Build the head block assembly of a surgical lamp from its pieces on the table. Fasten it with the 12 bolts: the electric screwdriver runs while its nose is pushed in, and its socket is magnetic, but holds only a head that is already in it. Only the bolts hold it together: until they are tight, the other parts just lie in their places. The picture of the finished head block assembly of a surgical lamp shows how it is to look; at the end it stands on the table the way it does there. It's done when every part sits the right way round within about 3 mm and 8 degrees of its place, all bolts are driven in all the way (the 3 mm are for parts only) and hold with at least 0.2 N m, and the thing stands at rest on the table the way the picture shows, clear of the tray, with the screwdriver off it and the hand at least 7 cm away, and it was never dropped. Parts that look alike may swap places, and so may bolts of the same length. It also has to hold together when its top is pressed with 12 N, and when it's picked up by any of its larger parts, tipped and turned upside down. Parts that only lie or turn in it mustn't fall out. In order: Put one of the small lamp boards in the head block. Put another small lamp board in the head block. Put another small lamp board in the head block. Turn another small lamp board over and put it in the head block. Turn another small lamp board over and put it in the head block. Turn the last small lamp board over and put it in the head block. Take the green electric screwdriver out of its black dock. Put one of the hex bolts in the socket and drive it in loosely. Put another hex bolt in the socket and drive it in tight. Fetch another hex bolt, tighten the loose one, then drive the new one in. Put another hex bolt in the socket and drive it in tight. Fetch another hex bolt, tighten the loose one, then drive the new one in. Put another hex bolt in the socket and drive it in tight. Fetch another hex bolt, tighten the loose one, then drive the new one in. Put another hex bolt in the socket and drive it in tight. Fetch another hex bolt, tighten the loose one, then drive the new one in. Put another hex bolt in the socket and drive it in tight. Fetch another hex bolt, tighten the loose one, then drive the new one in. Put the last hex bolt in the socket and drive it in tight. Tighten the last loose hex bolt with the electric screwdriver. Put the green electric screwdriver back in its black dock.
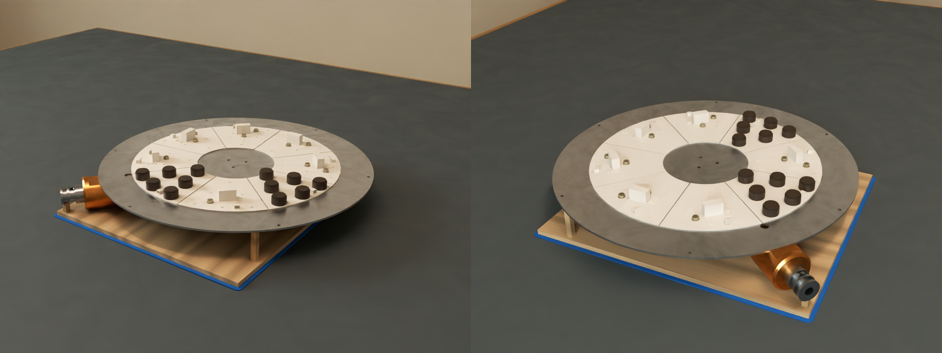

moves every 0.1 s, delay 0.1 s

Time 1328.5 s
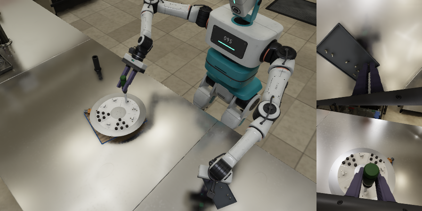C549 R453707461452570448426499567030e491646570 L562749357506596527403499523006e609670391

hold
hold
hold
R500505500
hold
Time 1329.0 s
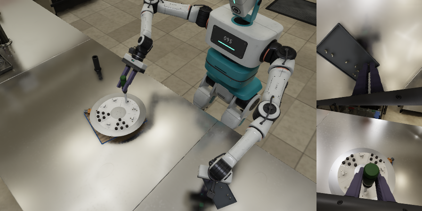C549 R453707461452570448426499567030e491646570 L561749357506596527403499523006e609670391

R499503500
R499501500
R499499500
R500499500
hold
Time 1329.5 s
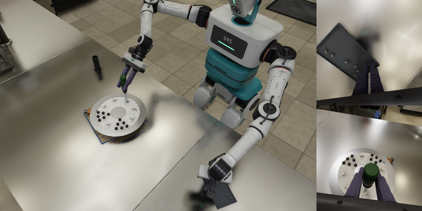C549 R453707461452571448426499567030e491646571 L561749357506596527403499523006e609670391

hold
hold
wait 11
L500496500500499500500
L500491499
L501491497500495500500
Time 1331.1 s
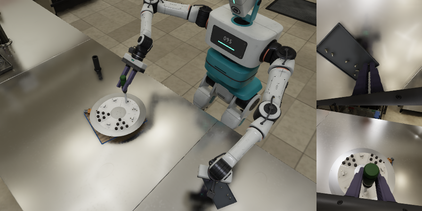C549 R453707461452571448426499567030e491646571 L561748357505596527402499522006e609669391

L502495496500489500500
L503499495500486500500
L503500495500486500500
L502501496500490500500
L501504498500494500500
